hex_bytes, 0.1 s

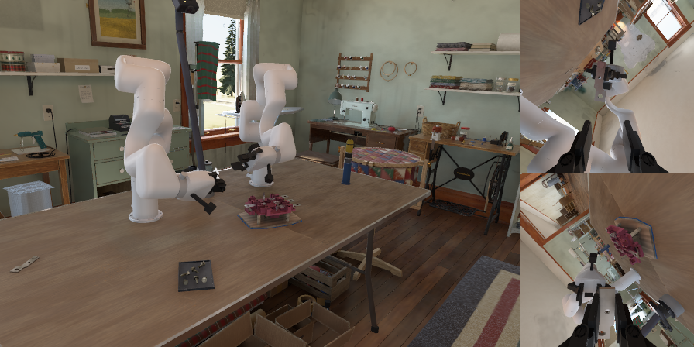R -132 387 1186, 66 20 72, -54 80 27, 19. L -59 337 1312, -70 1 -72, 49 -73 -48, 40. Camera 1345, 1 28 96, 100 -3 0

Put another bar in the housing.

7D97E38D888378B8B4E658037FD8058008008008BD
